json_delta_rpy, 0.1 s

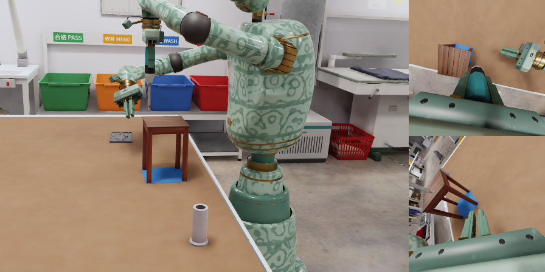R 535 -65 170, -1 81 -59, 85 -30 -43, 7. L 471 53 382, 0 0 -100, 2 -100 0, 34. Base. Camera 621 1620 588, -21 -94 -28, -98 21 5

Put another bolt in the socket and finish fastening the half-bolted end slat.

{"right": {"position": {"x": 0.7, "y": -20.9, "z": -12.5}, "rotation": {"roll": -5.4, "pitch": 6.5, "yaw": -6.3}, "grip": 0.08}, "left": {"position": {"x": -17.4, "y": 6.4, "z": 0.3}, "grip": 0.00}}
